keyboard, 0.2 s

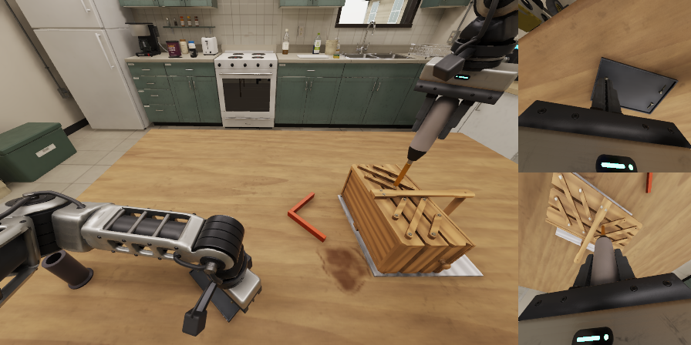R 356 170 360, 9 99 9, -69 0 72, 35. L -50 456 149, 3 100 0, -78 2 62, 2. Base. Camera 487, 0 62 78, 100 0 0

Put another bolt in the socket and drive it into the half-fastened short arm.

R> f3 x10 L> d10 r16 w9 k1 q9 l5 x1
